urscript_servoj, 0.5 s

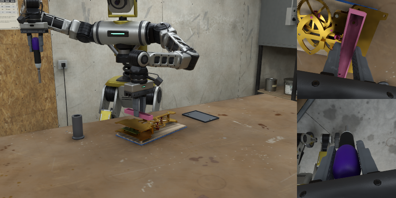R joints 129 62 -109 108 -68 99 30, 392 -288 314, 0 0 -100, 26 -97 0, 35. L joints 65 38 -61 76 -112 97 94, 529 259 99, -1 -1 -100, 89 -45 0, 21. Torso joints 381. Base. Camera 1594 639 450, -92 -30 -25, -30 95 -1
servoj([2.2472, 1.0763, -1.9060, 1.8818, -1.1940, 1.7308, 0.5229]) # right
rq_move(175) # right
servoj([1.1308, 0.6685, -1.0600, 1.3226, -1.9474, 1.6984, 1.6470]) # left
rq_move(207) # left
set_torso([0.381])
set_base([0.000, 0.000, 0.0000])

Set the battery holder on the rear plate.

servoj([2.2490, 1.0759, -1.9047, 1.8815, -1.1924, 1.7330, 0.5236]) # right
rq_move(255) # right
servoj([1.0957, 0.6647, -1.0717, 1.3088, -1.9651, 1.6514, 1.6379]) # left
rq_move(255) # left
set_base([0.000, 0.000, 0.0002])
